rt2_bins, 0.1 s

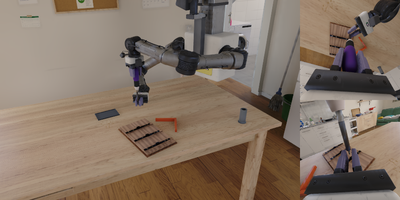R 517 -93 136, 71 70 1, 70 -71 0, 13. L 522 -90 324, 0 -1 -100, -100 -2 0, 34. Base. Camera 1193 999 763, -52 -74 -43, -81 59 -4

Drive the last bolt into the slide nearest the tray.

0 128 128 128 128 128 128 220 128 128 130 128 128 128 251 128 128 128
